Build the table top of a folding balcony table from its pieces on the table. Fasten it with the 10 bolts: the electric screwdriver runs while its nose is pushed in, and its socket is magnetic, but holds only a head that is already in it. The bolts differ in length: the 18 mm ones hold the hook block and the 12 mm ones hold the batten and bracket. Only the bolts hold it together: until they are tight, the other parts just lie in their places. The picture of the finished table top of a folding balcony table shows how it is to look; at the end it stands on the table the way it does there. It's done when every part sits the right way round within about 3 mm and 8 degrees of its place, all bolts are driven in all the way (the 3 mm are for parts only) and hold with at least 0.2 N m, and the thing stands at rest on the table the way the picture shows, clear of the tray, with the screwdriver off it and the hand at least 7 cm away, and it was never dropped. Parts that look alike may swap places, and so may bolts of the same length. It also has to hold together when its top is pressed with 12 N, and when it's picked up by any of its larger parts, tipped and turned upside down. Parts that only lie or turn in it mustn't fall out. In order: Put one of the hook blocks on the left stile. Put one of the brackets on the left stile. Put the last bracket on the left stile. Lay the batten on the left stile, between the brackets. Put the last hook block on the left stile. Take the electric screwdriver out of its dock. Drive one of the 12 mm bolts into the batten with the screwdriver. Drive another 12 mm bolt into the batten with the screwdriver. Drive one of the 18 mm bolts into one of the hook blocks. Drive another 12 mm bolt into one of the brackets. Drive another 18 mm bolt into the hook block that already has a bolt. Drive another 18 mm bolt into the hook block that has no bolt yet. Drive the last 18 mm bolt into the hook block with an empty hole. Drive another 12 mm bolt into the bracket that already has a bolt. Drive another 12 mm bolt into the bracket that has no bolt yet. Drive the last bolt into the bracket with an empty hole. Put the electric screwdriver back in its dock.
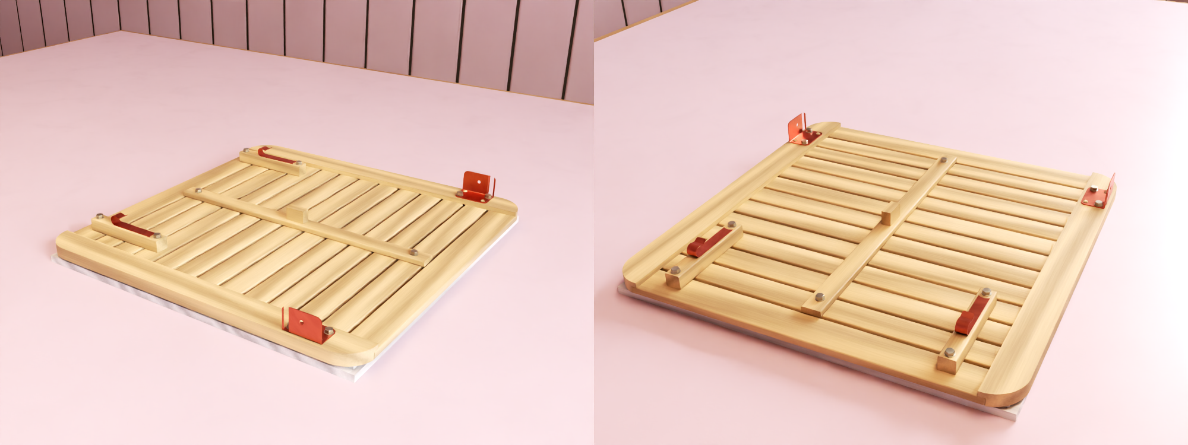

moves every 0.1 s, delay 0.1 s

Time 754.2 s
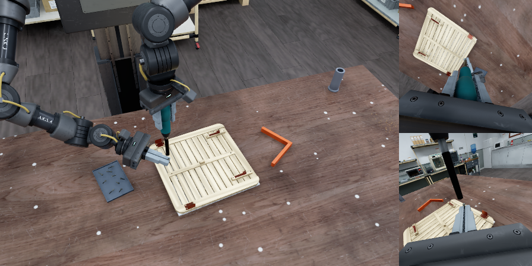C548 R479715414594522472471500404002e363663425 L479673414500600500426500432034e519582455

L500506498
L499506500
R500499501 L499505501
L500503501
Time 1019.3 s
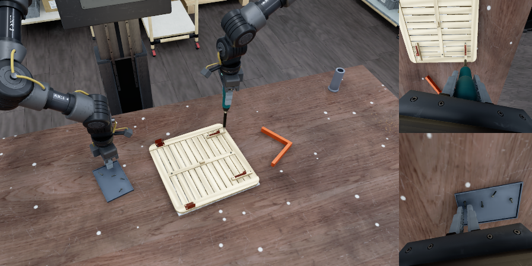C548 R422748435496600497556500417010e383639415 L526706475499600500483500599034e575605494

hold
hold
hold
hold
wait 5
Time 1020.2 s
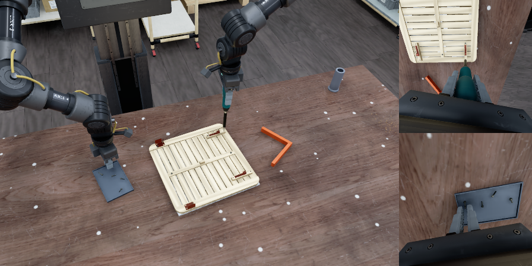C548 R422748435496600497556500417010e383639415 L526706475499600500483500599034e575605494

hold
hold
hold
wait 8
R500501500
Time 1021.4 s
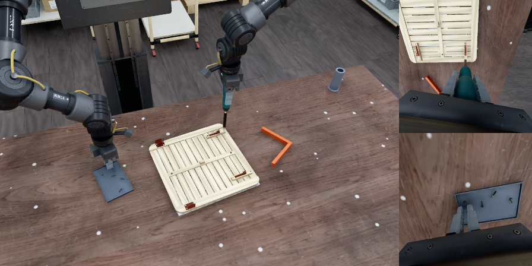C548 R422748435496600497556500417010e383639415 L526706475499600500483500599034e575605494

R500504500 L500500501
R500506500 L500502501
R500507500 L500505501
R500506500 L500507501
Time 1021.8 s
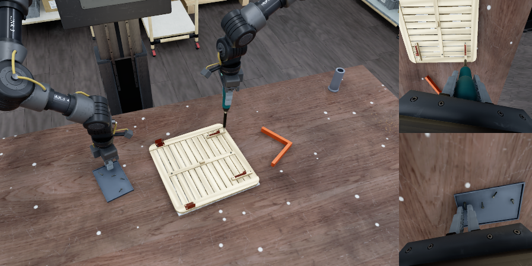C548 R422750435496600497556500417010e383640415 L526706475499600500483500599034e575605494

R500504500 L499506501
R500503500 L499505500
L499504500
R499501500 L500503500
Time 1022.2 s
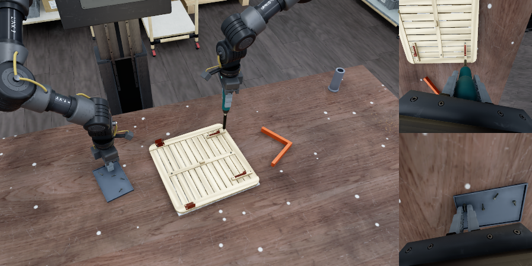C548 R422752435496600497556500417010e383641415 L526709476499600500483500599034e575607494

L501503500
L501502500
L500501500
hold
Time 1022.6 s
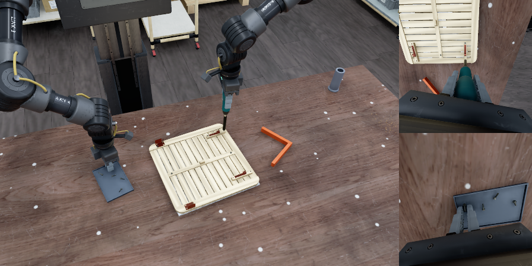C548 R422752435496600497556500417010e383641416 L526710476499600500483500599034e575609494

R500500500500500500497
hold
hold
R500500500500500500497
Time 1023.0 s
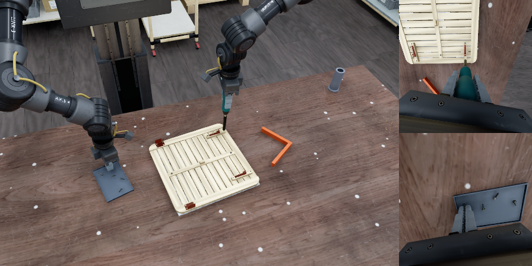C548 R422752435496600497556500417003e383641416 L526710476499600500483500599034e575609494

hold
hold
hold
hold
R500500500500500500504
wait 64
R499497500 L500501500
R499491500 L500503500
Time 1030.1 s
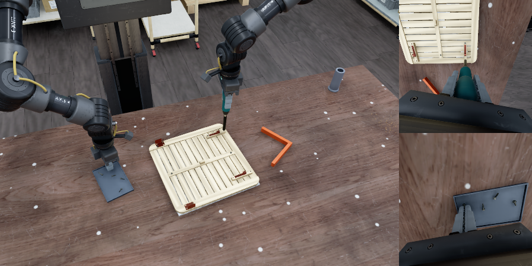C548 R422752435496600497556500417002e383641416 L526710476499600500483500599034e575609494

R502482500501500498500 L500504501
R506474500502501494500 L500505501
R512471501506502488500
R518471502509502481500 L500504501
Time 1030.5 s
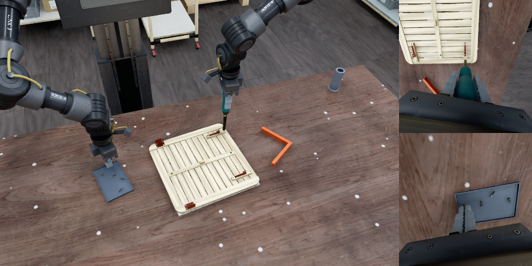C548 R423744435501600499555498417002e378636413 L526711476499600500483500599034e575609494

R523473503512503475500
R526474503514504471500
R528477503515504470500 L500503500
R530479503515504469500
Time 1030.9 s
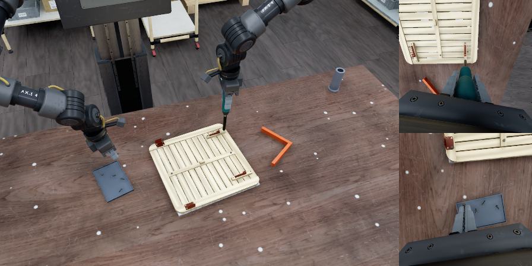C548 R432734436532594513551495414002e357635413 L526711476500600500483500599034e575609494

R531480503516504469500
R531480503516503469500 L501504500500500500500
R530480501516503470500
R529480500516503470500
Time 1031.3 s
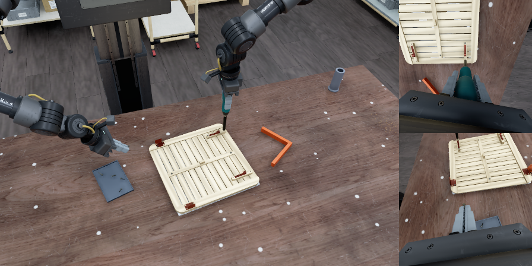C548 R442727437562574527545494411002e347641417 L526711476499600500483500599034e575610494

R530481501517502471500 L500503501
R531483502516502472500
R530485502514502476500
R528487501511501480500
